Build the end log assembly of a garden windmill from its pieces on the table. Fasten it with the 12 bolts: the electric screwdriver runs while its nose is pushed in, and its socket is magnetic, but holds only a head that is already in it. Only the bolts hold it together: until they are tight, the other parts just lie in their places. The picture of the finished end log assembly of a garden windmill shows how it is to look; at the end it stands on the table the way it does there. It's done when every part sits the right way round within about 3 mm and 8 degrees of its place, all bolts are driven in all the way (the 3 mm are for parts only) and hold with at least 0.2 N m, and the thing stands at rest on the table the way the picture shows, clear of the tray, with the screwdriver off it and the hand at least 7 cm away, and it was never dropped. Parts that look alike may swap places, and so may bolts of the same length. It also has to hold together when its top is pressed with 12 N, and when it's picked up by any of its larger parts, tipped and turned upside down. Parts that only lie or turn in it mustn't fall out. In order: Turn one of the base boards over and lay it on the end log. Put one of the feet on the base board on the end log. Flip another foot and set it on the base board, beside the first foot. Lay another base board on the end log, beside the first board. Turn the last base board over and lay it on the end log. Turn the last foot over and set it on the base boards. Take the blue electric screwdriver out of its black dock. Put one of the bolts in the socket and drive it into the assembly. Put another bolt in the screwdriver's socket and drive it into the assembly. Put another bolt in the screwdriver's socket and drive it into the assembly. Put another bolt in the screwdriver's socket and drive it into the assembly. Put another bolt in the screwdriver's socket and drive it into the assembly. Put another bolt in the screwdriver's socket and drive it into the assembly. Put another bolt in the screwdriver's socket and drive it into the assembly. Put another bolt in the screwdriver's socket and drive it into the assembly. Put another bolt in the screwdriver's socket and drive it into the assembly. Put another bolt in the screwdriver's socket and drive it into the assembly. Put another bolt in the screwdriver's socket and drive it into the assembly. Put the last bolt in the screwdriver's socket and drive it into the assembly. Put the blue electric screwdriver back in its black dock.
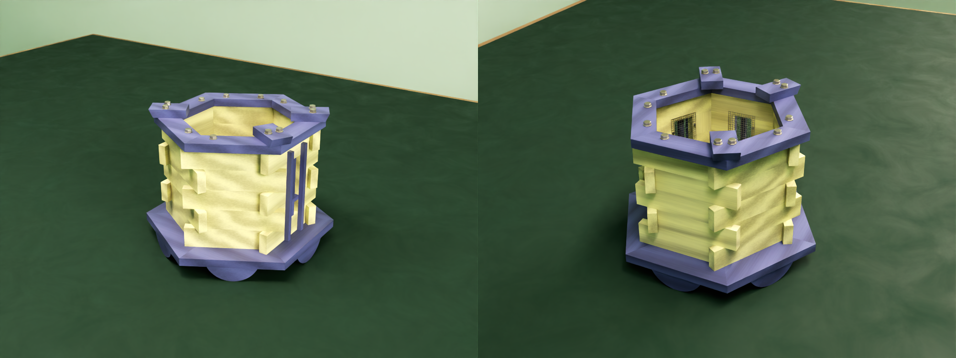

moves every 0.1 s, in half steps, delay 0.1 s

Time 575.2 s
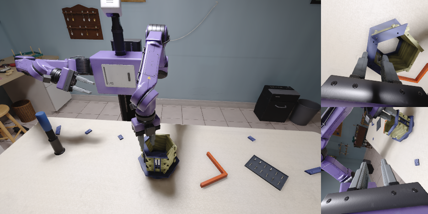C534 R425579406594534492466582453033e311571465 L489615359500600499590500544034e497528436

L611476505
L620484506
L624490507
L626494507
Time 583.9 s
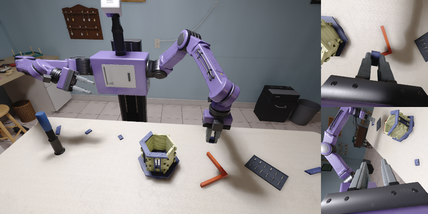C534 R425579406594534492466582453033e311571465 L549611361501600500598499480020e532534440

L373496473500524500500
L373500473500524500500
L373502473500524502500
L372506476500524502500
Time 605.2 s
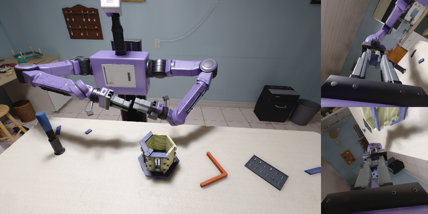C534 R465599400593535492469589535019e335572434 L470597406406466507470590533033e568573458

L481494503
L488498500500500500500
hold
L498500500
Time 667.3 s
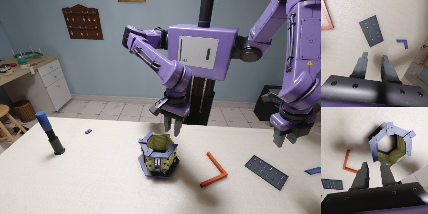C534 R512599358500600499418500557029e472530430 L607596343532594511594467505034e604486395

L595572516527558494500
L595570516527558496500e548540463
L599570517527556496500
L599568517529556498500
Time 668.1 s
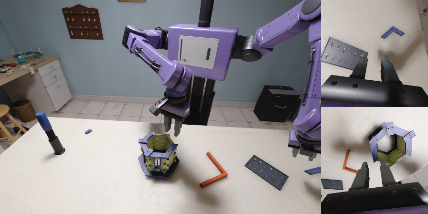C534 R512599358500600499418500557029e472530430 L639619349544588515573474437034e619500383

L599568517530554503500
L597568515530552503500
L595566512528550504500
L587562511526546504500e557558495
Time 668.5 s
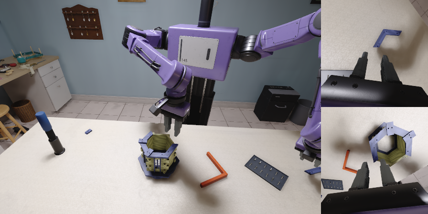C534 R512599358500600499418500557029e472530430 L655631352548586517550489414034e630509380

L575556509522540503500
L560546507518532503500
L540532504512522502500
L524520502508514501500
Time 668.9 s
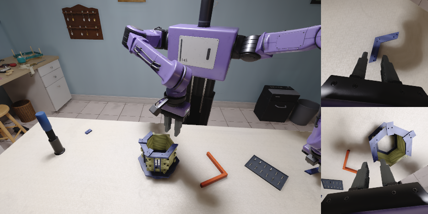C534 R512599358499600499418500557029e472530430 L669641354550585517528503404034e638519379

hold
hold
hold
hold
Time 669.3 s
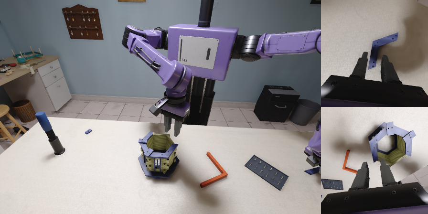C534 R512599358499600499418500557029e472530430 L672643354550585517522506403034e640521379

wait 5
L502504502
L505512505
L511522506
L517532507
L519534505
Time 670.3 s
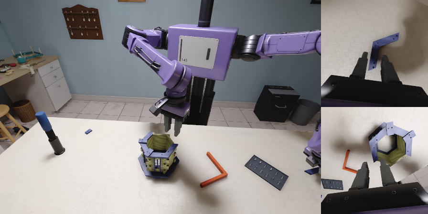C534 R512599358499600499418500557029e472530430 L672645355550585517522506403034e640523379

L517530507
L514520504
L507512505498502500500
hold
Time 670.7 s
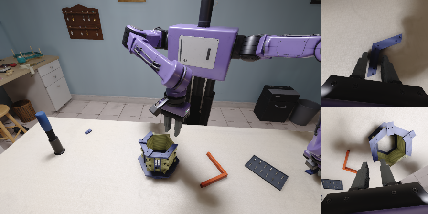C534 R512599358499600499418500557029e472530430 L675650356550585517522506403034e641527378

hold
hold
L500498500500500500466
hold
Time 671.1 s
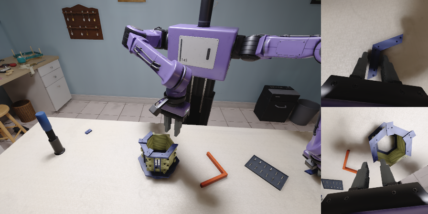C534 R512599358499600499418500557029e472530430 L676651356551585516522505403034e641528378

hold
hold
L498500500
hold
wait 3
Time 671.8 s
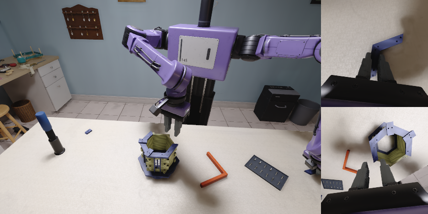C534 R512599358499600499418500557029e472530430 L676651356551585516522505403019e641527378

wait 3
R500500502500500500504 L500498500
R503500507501504496500 L502494502e511494506
R508500511502510490500 L497486504500500502500
R517500521501518480500 L483476507502500502500
R526500530502526472500 L462466510505502505500
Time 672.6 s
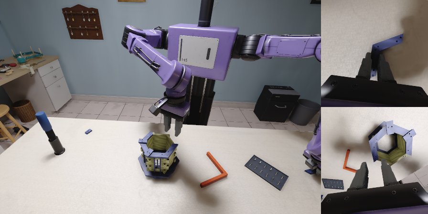C534 R512599358501600499419501558033e471530430 L676650356551585516522505403019e642527378

R532500539503534464500 L433460516511502510500
R536502546508540459500 L410456521514502512500
R539500548511542455500 L391456522517502519500e496458516
R539500546513542455500 L383456525521500521500
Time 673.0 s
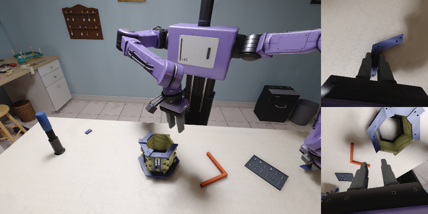C534 R517599364519598499432514572033e462534434 L667644358547586519520510403019e641520380

R541498547515540454500 L378452528522500528500
R539498546517540454500 L374450533524498530500e517470523
R537498546521538455500 L371450537527496534500
R536498544523538455500 L369452539529494539500
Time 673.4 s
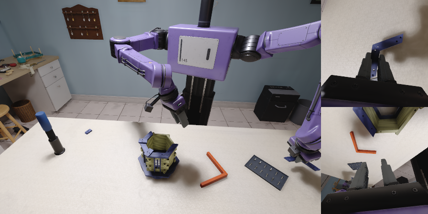C534 R524599372543590500455522587033e453543440 L647636362535589528517524404019e641513383

R536496546525534455500 L371452535530492543500
R536496546527534456500 L370452531531490547500
R536496546529530458500 L369450527533488551500e537524512
R534498544528526460500 L363446526532484555500
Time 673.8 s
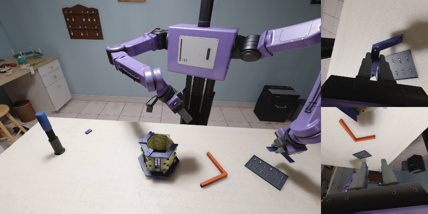C534 R530598380564577500480517596033e446552448 L626628368514589543513542410019e645512386

R529498537526522463500 L365446526532482557500
R523498532521518469500 L370448529533480560500
R517498523515514478500 L378450530533480560500
R512498516510508485500 L384448529531480561500
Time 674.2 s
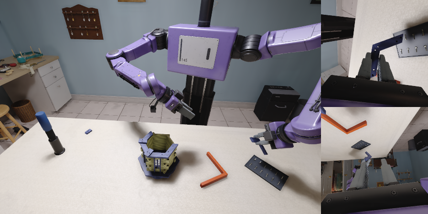C534 R536598386579561500496505600033e443561454 L605619372483579558505560420019e650517387

R507498509 L389448526529478559500
L393448522529476559500
R502498502500500498500 L396448521529474559500
L400448519529474559500
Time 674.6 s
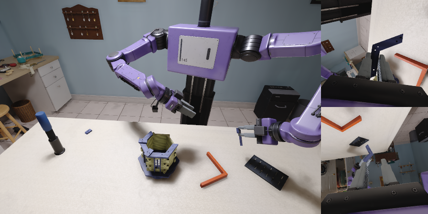C534 R537597388583556500500500600033e442563456 L586611376453558566491572431019e654525387

L404448520527472559500
L410450517528472557500
L415452513528470557500
L422454508526470555500
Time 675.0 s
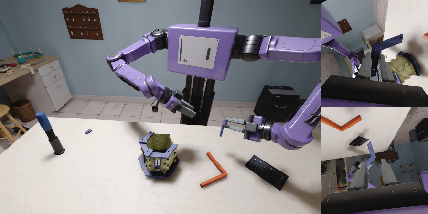C534 R537597388583556500500500600033e442564456 L571603379429527565475577441019e655533386

L428456505524470552500
L437460505523470548500
L445464504522474542500
R500500500 L455472503519478535500
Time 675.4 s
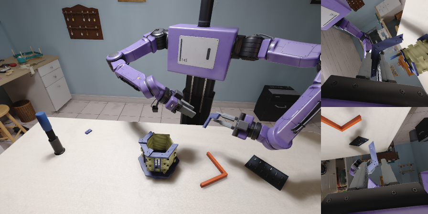C534 R537597388583556500500500600033e442564456 L559596381416495554461575446019e653540384

L467478501512482526500
L478486501507488517500
L488492500505492509500
hold
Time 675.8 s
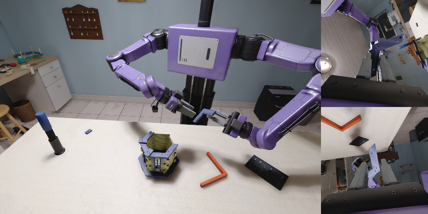C534 R537597388583556500500500600033e442564456 L552592381413477544454572448019e651544382

hold
hold
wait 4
R504504501
R510508502
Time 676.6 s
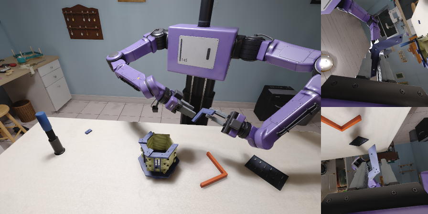C534 R537597388583556500500500600033e442564456 L552591381413475542454572448019e651545382

R520516501
R528522500500500498500
R531524499
R526522500
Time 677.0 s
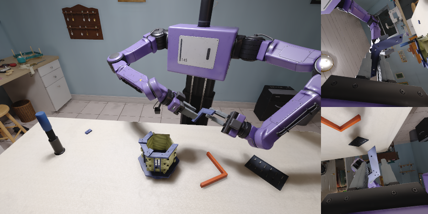C534 R541600388583555500500500600033e444565455 L552591381413475542454572448019e651545382

R518516501
hold
hold
hold
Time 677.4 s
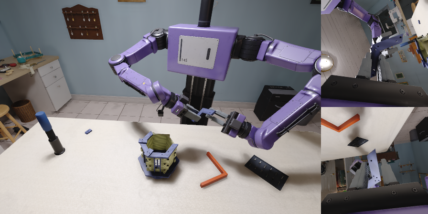C534 R544602388584555500500500600033e445567454 L552591381413475542454572448019e651545382

R500500500500500500467
hold
hold
L500500500500500502500
hold
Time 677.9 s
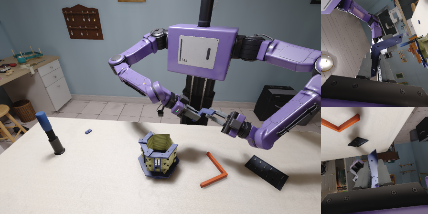C534 R544602388584555500500500600019e445567454 L552591381413475542454572448019e651545382

hold
hold
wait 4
L500500500500500500514
hold
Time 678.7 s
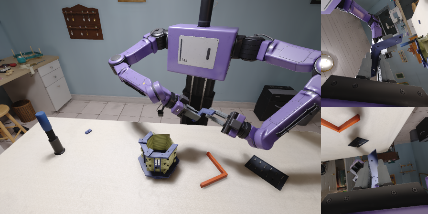C534 R544602388583555500500500600019e445567454 L552592381413474542454572448019e650545382

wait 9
R500498500
L504500499
R496496499 L513502494
R490494498500500502500 L524508489
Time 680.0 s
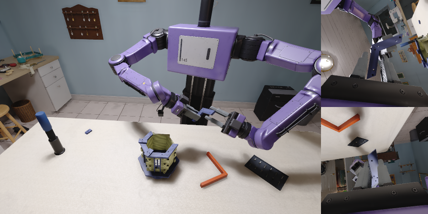C534 R544602388584555500500500600019e445567454 L552592381413474542453572448033e650545382

R480492497501500506500 L533512483
R466490495502502516500 L540514480
R451492492502502529500e486458496 L538512479
R434498492503502545500 L531510484
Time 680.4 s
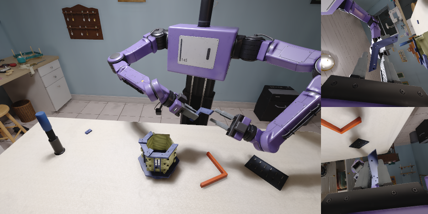C534 R540601388581559500501499600019e444565454 L557593378413474542454572448033e652545383

R421504490503502557500 L522506489
R413512489504502565500
R407520488504504569500
R405532488504504569500
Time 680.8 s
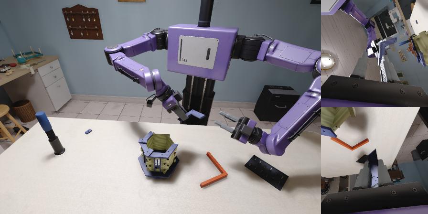C534 R527602386559581500502498600019e442553452 L561594377413474542454572448033e653546384

R403540487504504569500
R404548490504504567500
R412552491503504563500
R424554493502504555500
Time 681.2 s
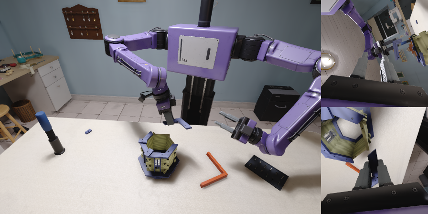C534 R511609384525597501505498600019e445542448 L561594377413474542454572448033e653546384

R440554493499504544500
R458548494499502530500
R475540494499500518500
R486528496500500510500
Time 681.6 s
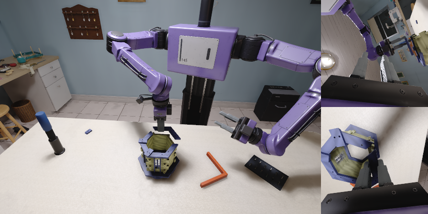C534 R502617382501600500508499600019e449538444 L561594377413474542453572448033e653546384

R496518499
hold
hold
hold
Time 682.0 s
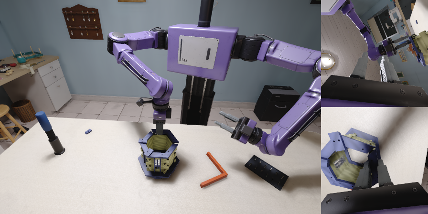C534 R501620382498600501508500600019e450538443 L561594377413474542453572448033e653546384

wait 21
R500502500496500499500
R500504500492500501500
R498508500491500503500
R496510497493500503500
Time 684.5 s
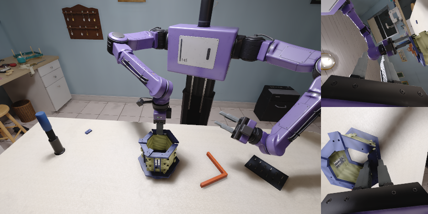C534 R501621382498600499508501600019e450539443 L561594377413474542453572448033e653546384

R496512497
R498510498
R498508500
R498508500
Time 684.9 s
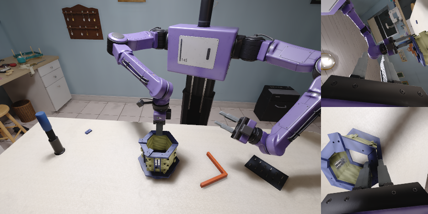C534 R500623382496600496508504600019e449539443 L561594377413474542454572448033e653546384

hold
R498506500
hold
hold
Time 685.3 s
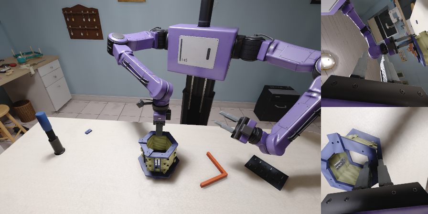C534 R500623382496600496508504600019e450540443 L561594377413474542453572448033e653546384

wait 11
R500502500
R498502500500500500514
R498502500500500500510
hold
hold
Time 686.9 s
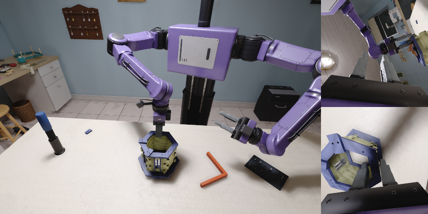C534 R500624382496600496508504600029e450540443 L561595376413474542454572448033e653546384

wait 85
R502498500
R502492500
R500484500
R494470501
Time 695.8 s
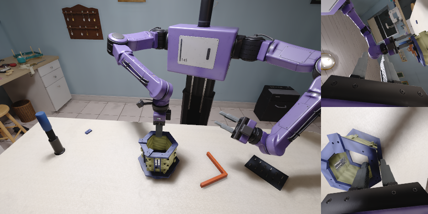C534 R500623382496600496508504600029e450540443 L561594377413474542454572448033e653546384

R485458504500496500504
R464454509500490500500
R443456516502484500500
R415466524502476500500
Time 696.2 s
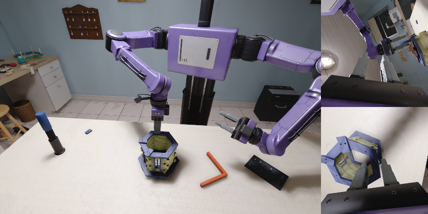C534 R497616382496600496505504600033e448536445 L561594376413474542453572448033e653546384

R396476531502470500500
R383488537502466500500
R379498540502466500500
R379508540504466501500
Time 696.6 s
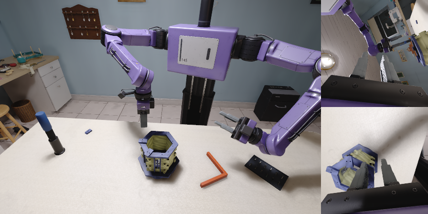C534 R480613387497600496488503599033e440532455 L561594377413474542453572448033e653546384

R379512540504466501500
R381516539504466501500
R383518539502464500500
R385524539502464500500
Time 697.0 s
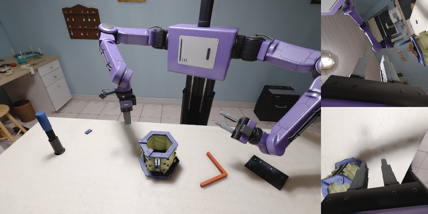C534 R460615394498600497468502595033e433532467 L561594377413474542453572448033e653546384

R383528539502464500500
R383534537502466500500
R383538535502466500500
R388546533502468502500
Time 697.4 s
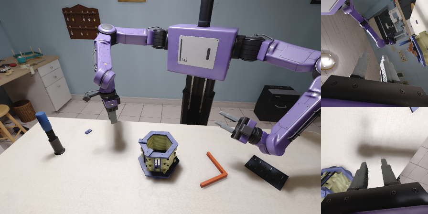C534 R440619400499600498450501586033e429534477 L561594377413474542454572448033e653546384

R390550532502468502500
R394554532502468500500
R394554532500468500500
R396556535500470500500
